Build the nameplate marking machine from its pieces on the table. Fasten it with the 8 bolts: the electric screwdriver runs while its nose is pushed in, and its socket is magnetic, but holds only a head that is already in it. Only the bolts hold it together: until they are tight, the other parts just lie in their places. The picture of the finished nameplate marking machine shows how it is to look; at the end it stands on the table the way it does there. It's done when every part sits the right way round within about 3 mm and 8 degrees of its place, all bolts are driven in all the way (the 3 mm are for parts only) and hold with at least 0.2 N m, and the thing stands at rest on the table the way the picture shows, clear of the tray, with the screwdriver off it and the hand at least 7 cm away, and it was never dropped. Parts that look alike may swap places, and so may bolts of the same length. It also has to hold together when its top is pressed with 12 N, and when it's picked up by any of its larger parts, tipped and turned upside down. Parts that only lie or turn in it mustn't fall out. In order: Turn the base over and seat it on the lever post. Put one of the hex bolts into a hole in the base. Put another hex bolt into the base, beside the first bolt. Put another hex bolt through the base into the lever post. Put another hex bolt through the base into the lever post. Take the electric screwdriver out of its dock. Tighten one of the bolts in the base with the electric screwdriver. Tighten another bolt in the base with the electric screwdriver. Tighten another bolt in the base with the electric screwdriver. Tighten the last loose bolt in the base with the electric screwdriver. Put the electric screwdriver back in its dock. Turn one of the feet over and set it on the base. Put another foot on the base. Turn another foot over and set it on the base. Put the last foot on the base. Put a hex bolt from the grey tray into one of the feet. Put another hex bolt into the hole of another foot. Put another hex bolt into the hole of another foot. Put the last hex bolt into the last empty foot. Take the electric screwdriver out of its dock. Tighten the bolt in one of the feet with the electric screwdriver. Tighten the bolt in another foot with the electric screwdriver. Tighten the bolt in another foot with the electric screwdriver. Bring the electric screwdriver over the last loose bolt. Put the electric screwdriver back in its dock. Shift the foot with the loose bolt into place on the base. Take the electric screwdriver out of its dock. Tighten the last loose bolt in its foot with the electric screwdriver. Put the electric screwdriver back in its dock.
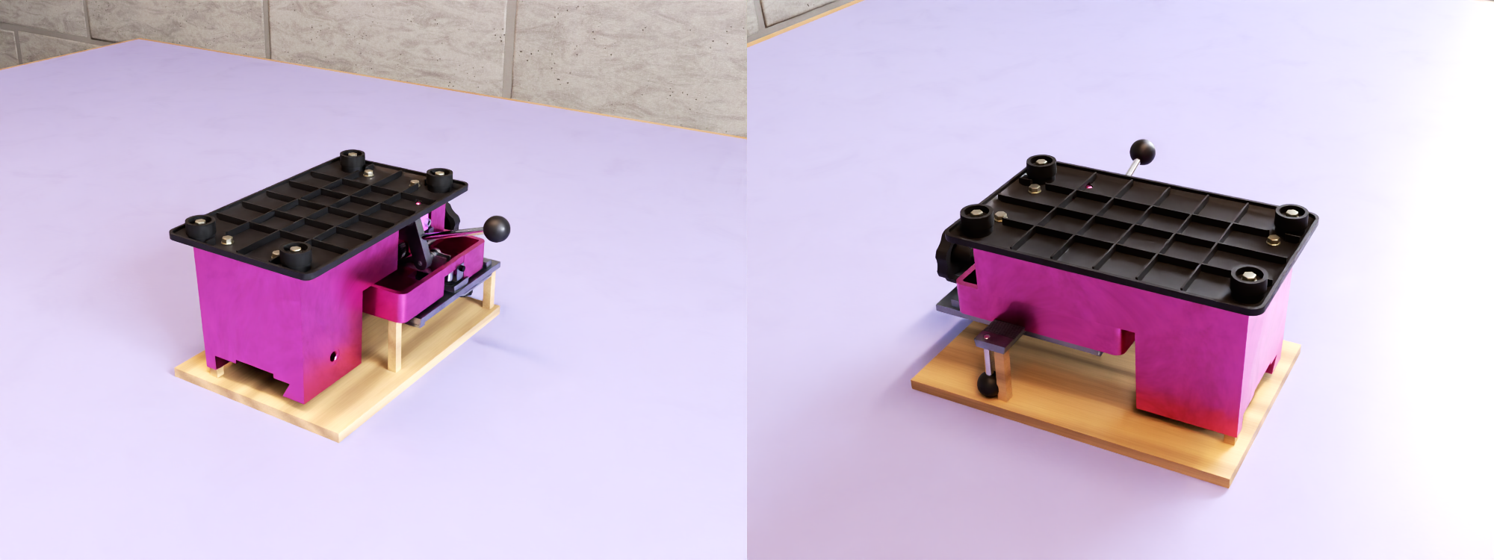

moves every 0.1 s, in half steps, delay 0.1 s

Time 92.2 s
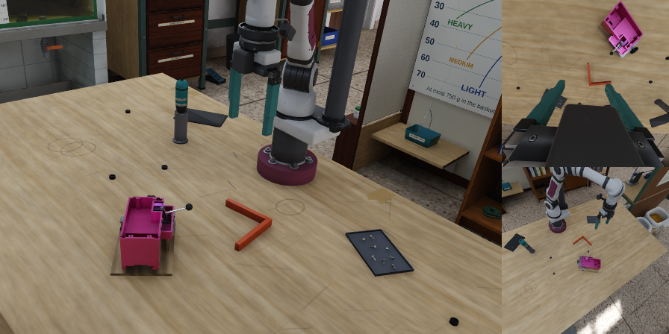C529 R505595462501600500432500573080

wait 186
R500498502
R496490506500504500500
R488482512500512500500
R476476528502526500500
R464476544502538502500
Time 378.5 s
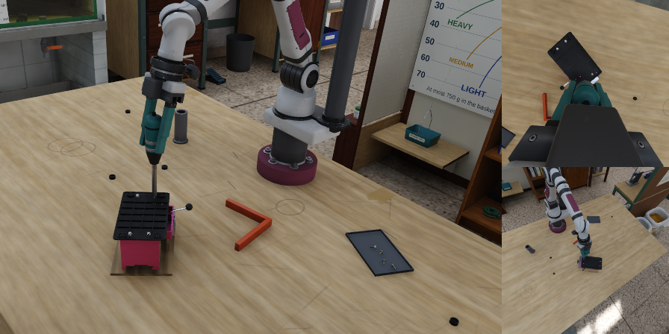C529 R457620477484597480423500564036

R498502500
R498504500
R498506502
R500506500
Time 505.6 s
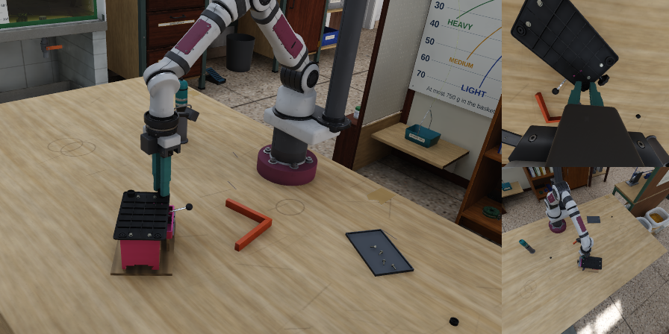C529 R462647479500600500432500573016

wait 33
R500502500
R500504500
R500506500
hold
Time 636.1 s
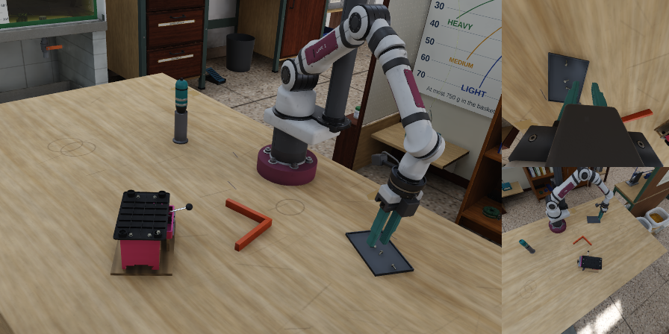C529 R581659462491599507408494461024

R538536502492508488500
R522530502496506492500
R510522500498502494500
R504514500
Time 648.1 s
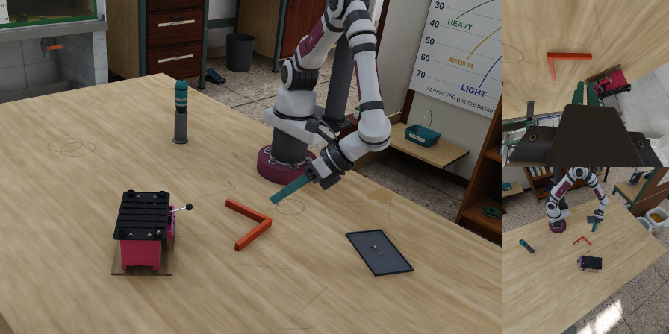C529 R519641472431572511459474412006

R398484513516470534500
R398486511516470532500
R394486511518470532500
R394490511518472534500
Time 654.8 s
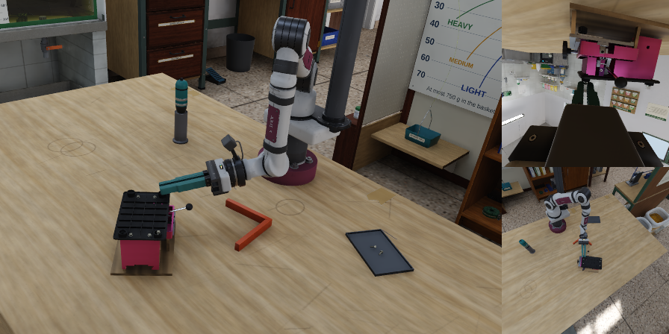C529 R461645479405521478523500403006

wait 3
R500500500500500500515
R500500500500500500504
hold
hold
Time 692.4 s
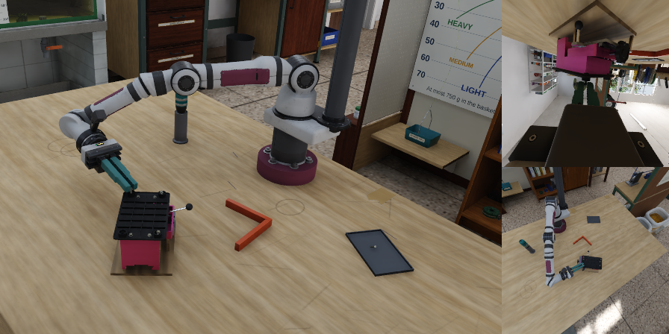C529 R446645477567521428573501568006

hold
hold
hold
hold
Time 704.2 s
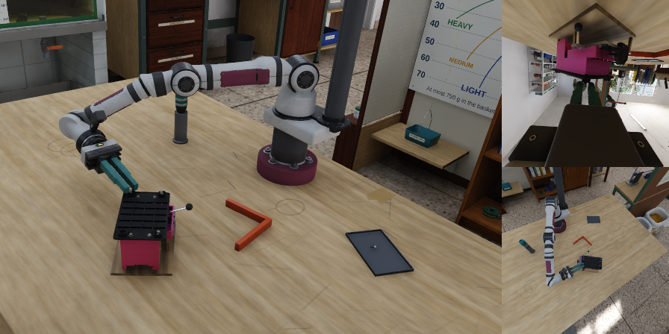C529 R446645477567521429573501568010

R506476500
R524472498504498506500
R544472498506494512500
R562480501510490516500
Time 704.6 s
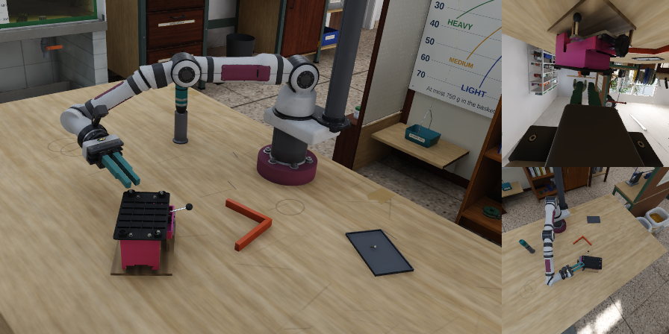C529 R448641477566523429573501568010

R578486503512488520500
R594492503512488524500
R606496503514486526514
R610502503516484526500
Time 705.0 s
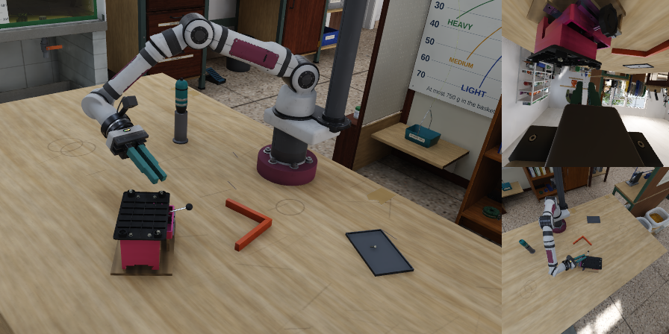C529 R464638477566537435568506573010

R610504501516484526500
R608508501514484526500
R606510503516484526500
R604510503516484526500
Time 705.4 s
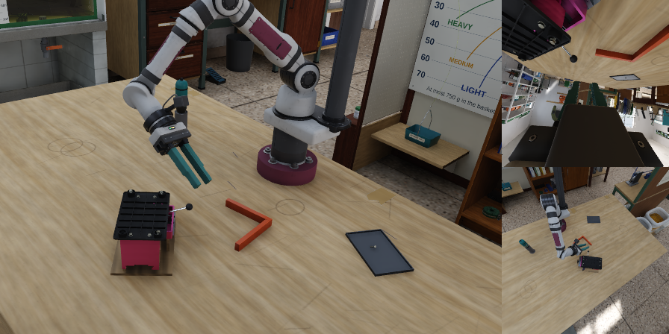C529 R487639477562556446559511580024

R604512501514486526500
R610514501514486526500
R612516501514486526500
R608516501514486526500
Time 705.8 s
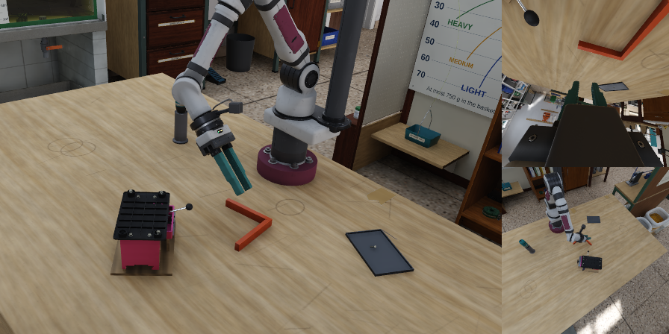C529 R510642477554573458549513586024

R606518499514486526500
R602518499514488524500
R600518499514488524500
R598520497512488522500
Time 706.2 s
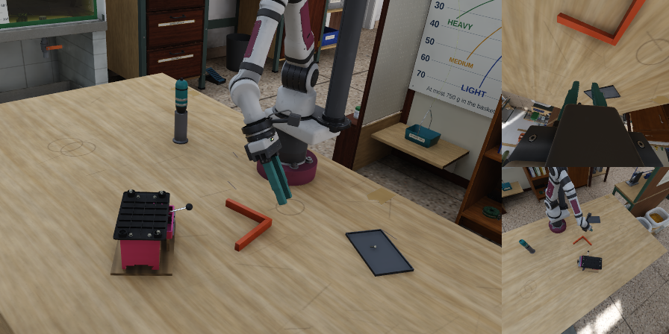C529 R532646477541586471538512592024

R594520497510488520500
R584520501510490518500
R576520501510492518500
R572520499508492516500
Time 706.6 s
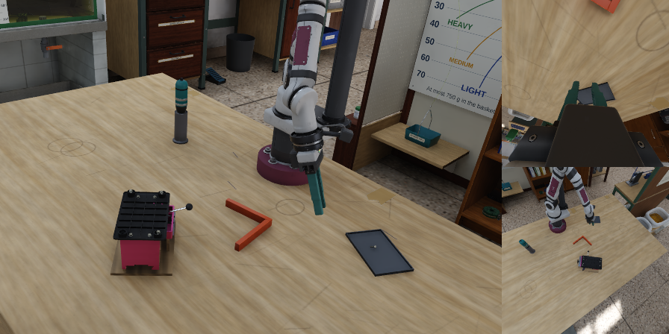C529 R551651477528594482529509595024

R572520495508492514500
R574522495510492516500
R578524497510490516500
R584532499510490518500
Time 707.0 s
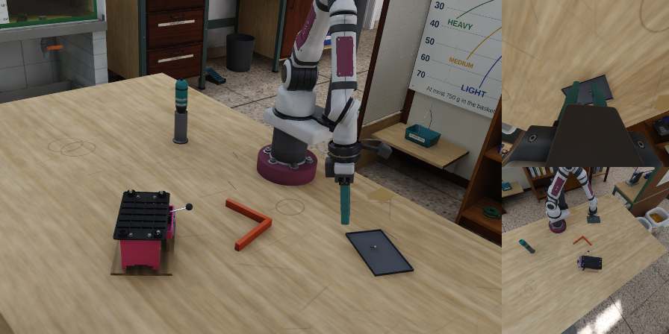C529 R566655476516598491523506597024

R582538501510492516500
R566538501508492514500
R548536498504494510500
R530532498502496506500
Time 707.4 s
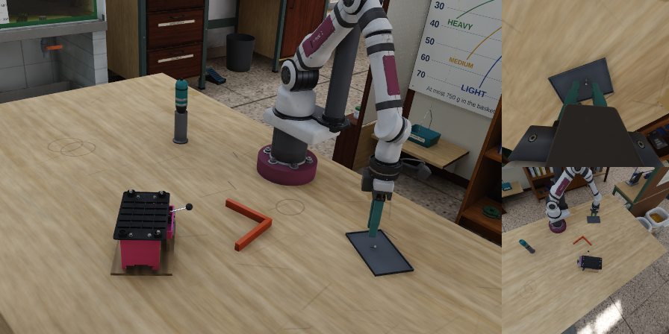C529 R582662476503600498516501599024

R516524498
R508516500
R504510500
R502506500
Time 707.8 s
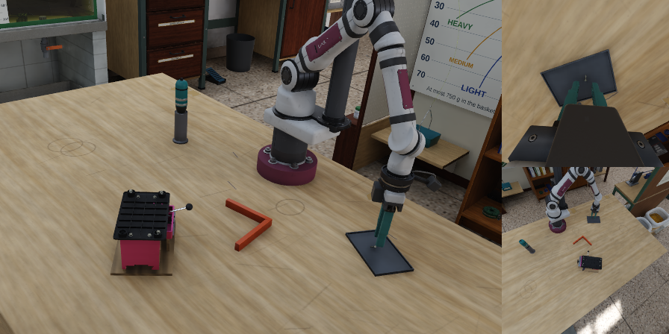C529 R586668476500600500514500599024

hold
hold
hold
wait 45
R500502500502500500486
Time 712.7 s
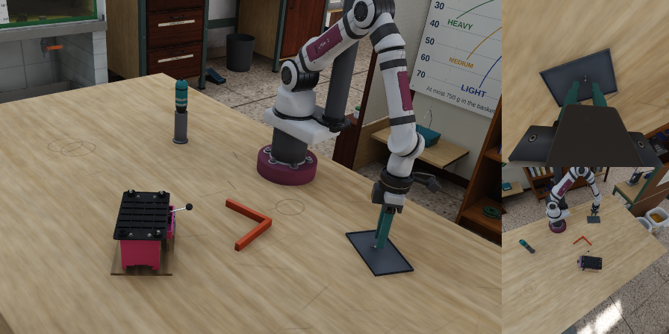C529 R586669476500600499514501599024

R500506500
R500508500
R500508500
R500508500
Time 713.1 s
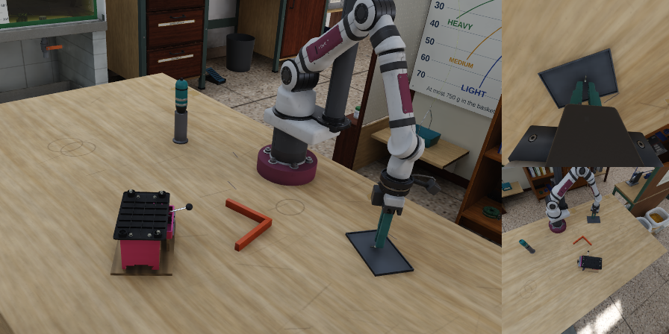C529 R586670476500600500514500599010

R500508500
R500508500
R500508500
R500508500
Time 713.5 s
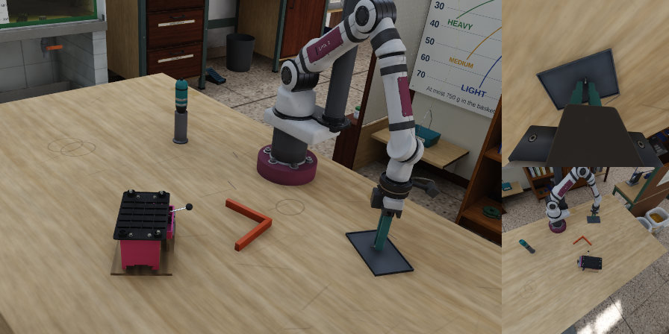C529 R586671476500600500514500599010

R500506500
R500504500
R500504500
hold
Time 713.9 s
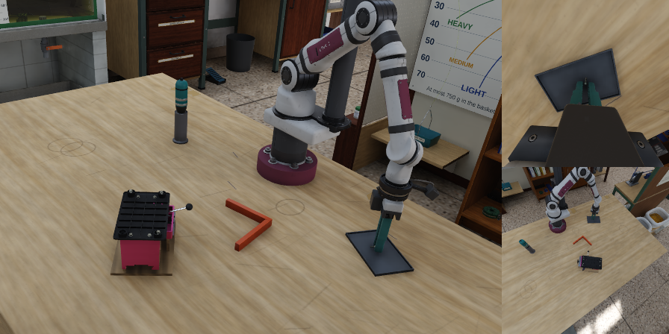C529 R586673476500600500514500599010

R500502500
R500502500500500500490
hold
hold
hold
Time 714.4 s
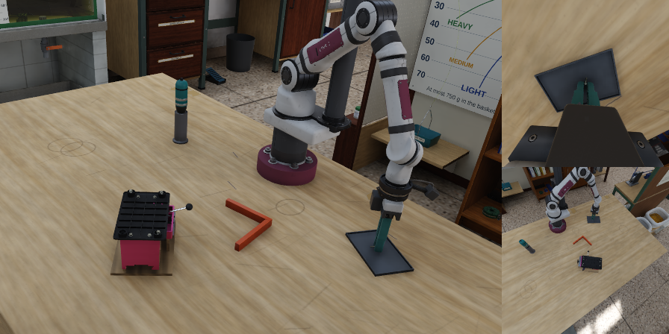C529 R586673476500600500514500599006

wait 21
R500492500
R498480500500498500500
R482462498500488504500
R464448494500476510500
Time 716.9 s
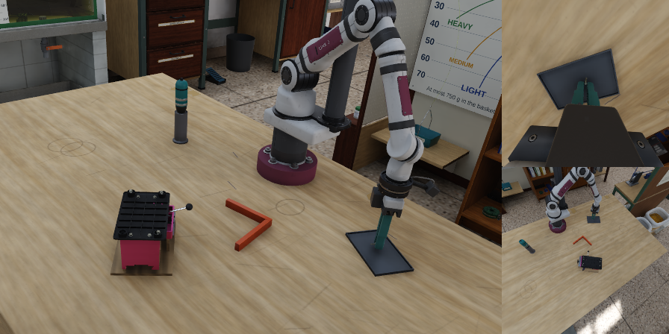C529 R586670476500600500512500599006

R446444487502462516500
R434450483506452520500
R428458481508446522500
R428462479508446522500
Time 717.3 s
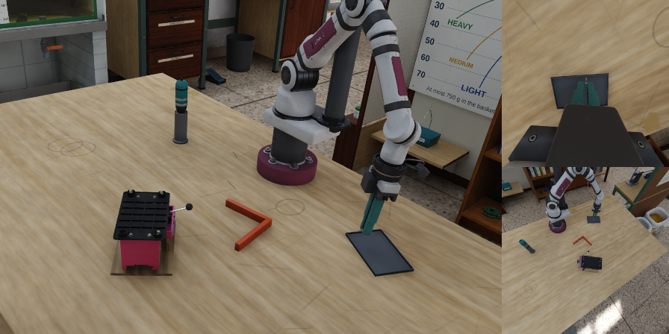C529 R574659474490599501483498599006

R426468479510446524500
R424472479510446524500
R424474479512446524500
R424476479514446524500
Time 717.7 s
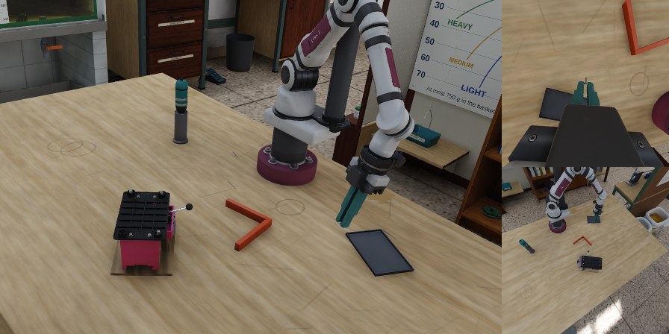C529 R559652470475597500448486584006

R426478479516448524500
R426480481518448524500
R424480481520448526500
R424480479520450526500
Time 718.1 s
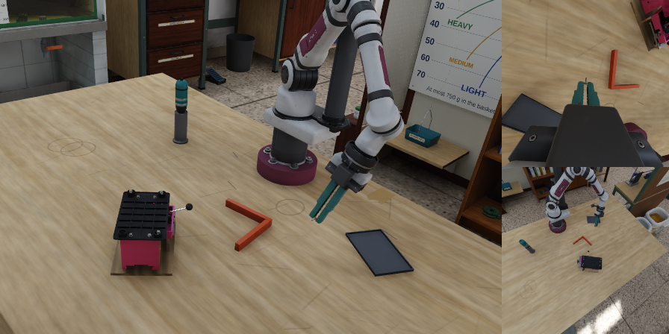C529 R543648466460592500424467556006

R426480479522450526500
R424482479524450526500
R424482479526452526500
R424484479526454528500
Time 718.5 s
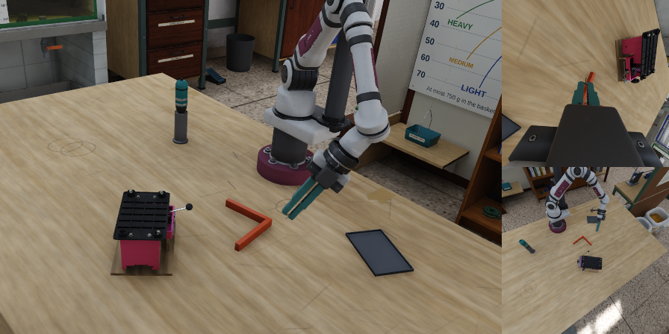C529 R527644462446584497417447520006

R422484479528454528500
R422484479528456528500
R424486481530456528500
R424490483532458528500
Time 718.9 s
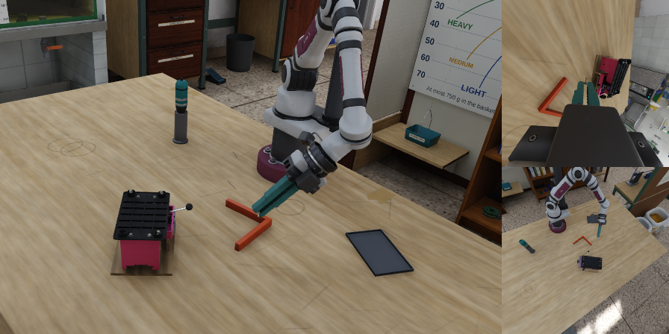C529 R511641458433574494428433482006

R424488481534460528500
R424486479534460528500
R424486479534460530500
R426488479536462530500
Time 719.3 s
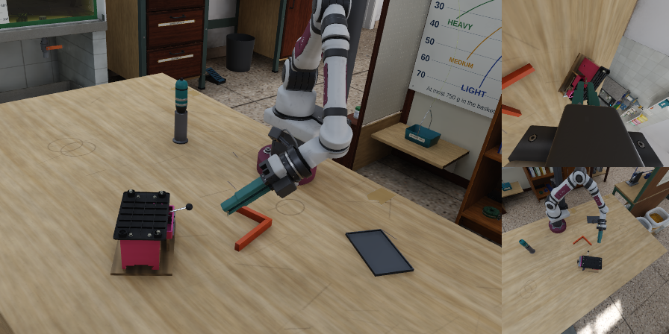C529 R495638454422562490452430447006

R426490479538464530500
R424492479538464530500
R424496479538466530500
R426498479538468532500
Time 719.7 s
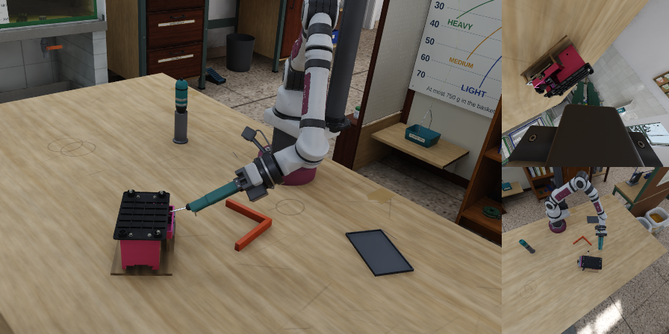C529 R479636450414549484482442420006

R426498479538468532500
R426496479540468532500
R424498479540472534500
R424504479540474534500
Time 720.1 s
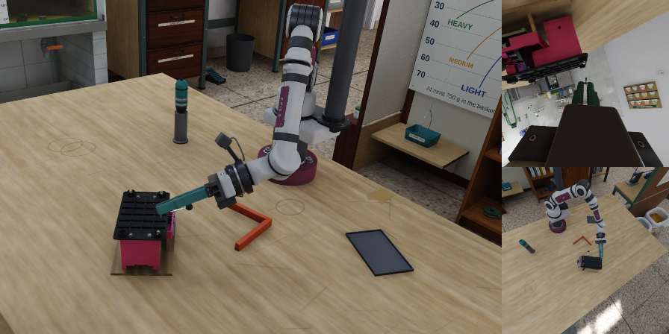C529 R463636446409535476512467406006

R432510481536476530500
R444514483532480526500
R460520490522486518500
R478524496512490512500
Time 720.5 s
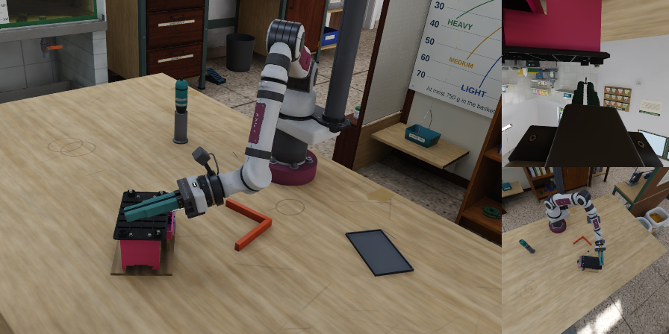C529 R449638443407523470530496405006

R490522498506494506500
R498516498
hold
hold
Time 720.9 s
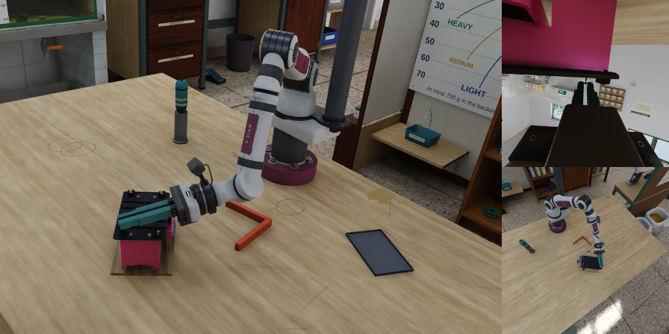C529 R447642442408520468533500406006

R500502500
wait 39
R500502502
R500506502
R502508502
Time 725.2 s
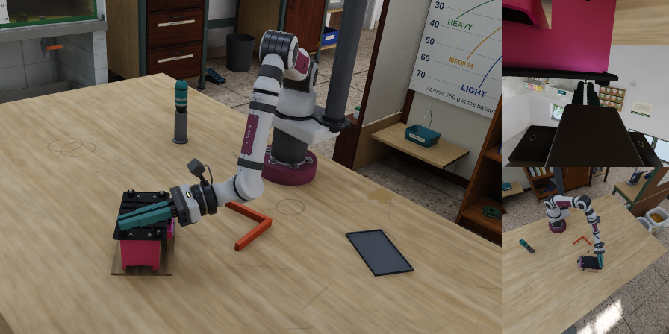C529 R447642442408521468533500406006

hold
R500502500
R500502500
R500502500
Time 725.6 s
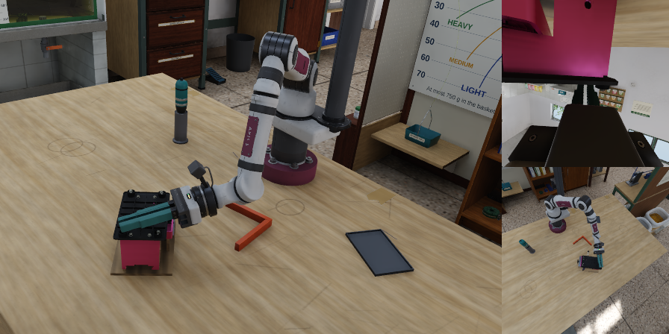C529 R447643442408521468533500406006

R500502500
R500504500
hold
R500502500
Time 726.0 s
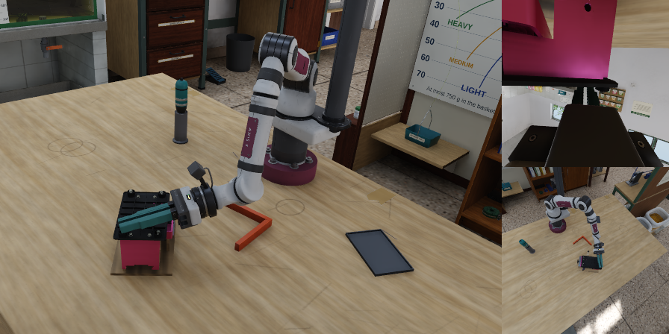C529 R447644443408521468533500406006

R500504500
hold
hold
hold
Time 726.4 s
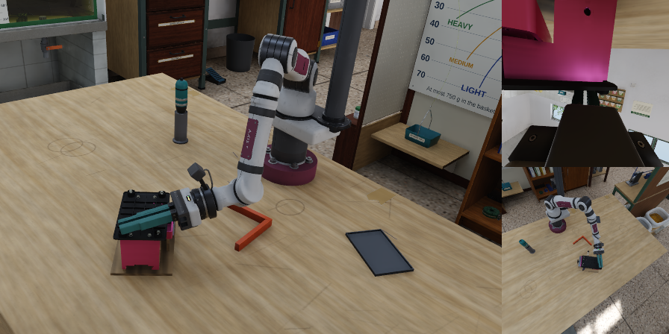C529 R447645442408520468533500406006

hold
hold
hold
hold
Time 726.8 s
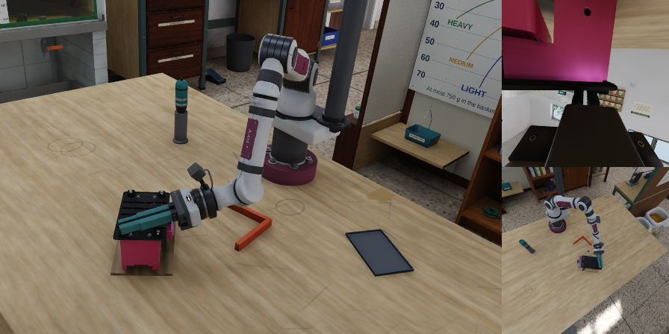C529 R447645442408521468533500406006

hold
hold
R498500498
R498500498500500500515
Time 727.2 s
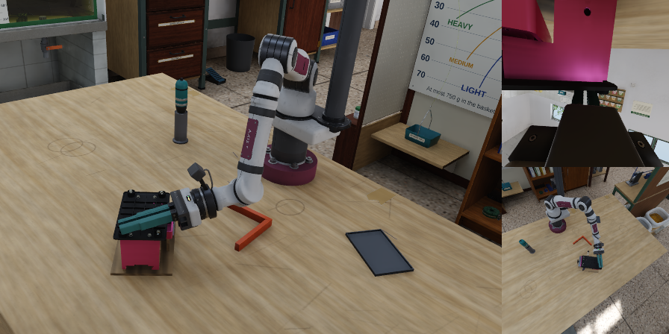C529 R447645442408521468533500406006

R500500500500500500504
hold
hold
hold
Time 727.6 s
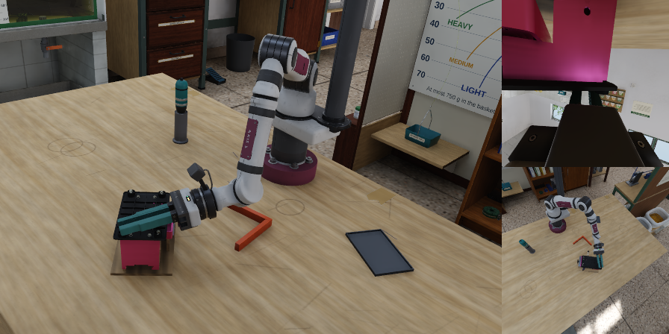C529 R447645442408520468533500406010

hold
hold
hold
hold
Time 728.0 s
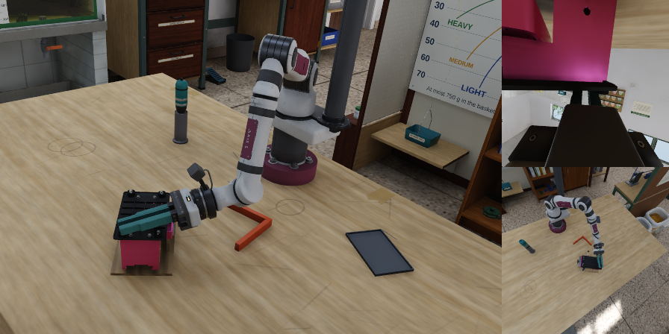C529 R447645442408520468533500406010

hold
hold
hold
hold
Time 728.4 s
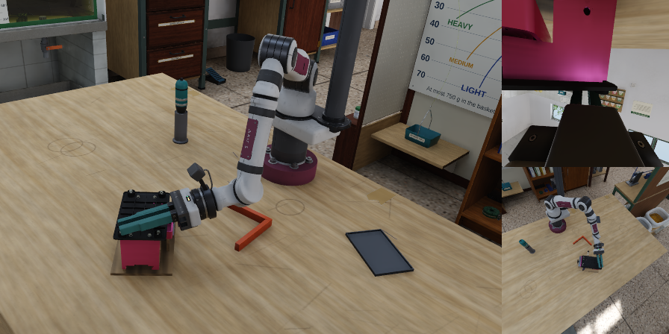C529 R447645442408520468533500406010

hold
hold
hold
hold
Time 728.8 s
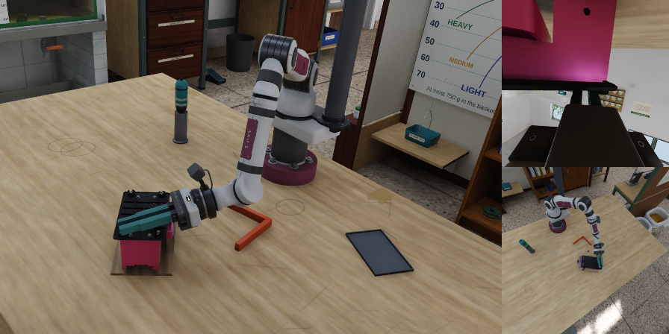C529 R447645442408520468533500406010

hold
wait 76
R500498500
R500488500
R502474506498502498500
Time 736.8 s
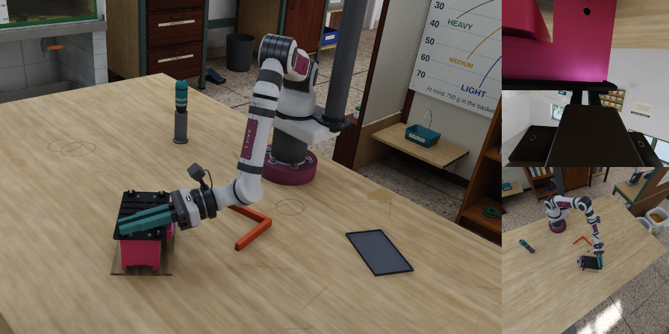C529 R447645442408520468533500406010

R502458524494508492500
R502448548490514486500
R503446574482522478500
R503452592478528474500
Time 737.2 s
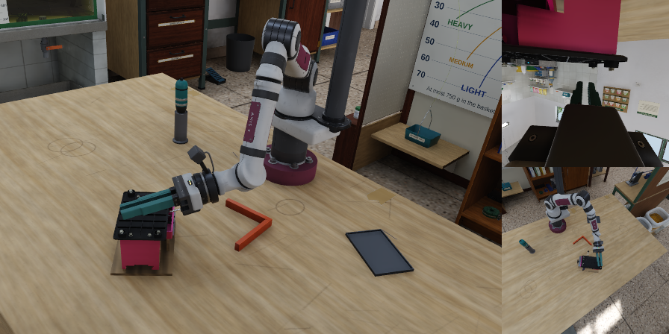C529 R448637447407524471529495404010

R503460602476530470500
R505466606476532468540
R507472608474534468540
R509478612474534468540
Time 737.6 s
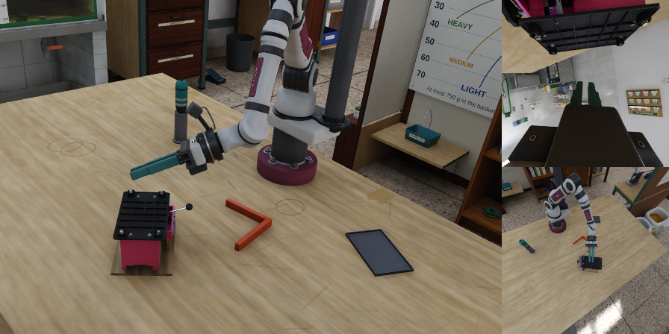C529 R449628468410540483507474404010

R509478612476534468540
R507476612476534468530
R507478612476534468500
R505482610476532468500
